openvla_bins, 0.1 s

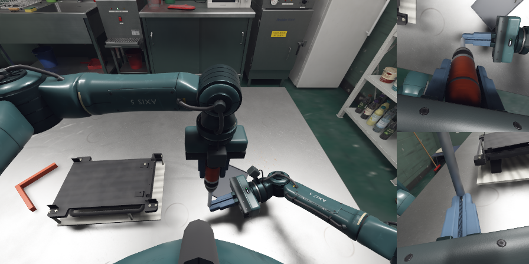R 42 216 554, -95 29 -7, -26 -67 70, 2. L 31 89 427, 0 72 70, 100 -2 2, 34. Base. Head 0 44. Camera 1372, 0 -72 -69

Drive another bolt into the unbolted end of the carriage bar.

128 128 128 126 123 133 10 128 128 128 128 128 128 56 128 128 128 128 128
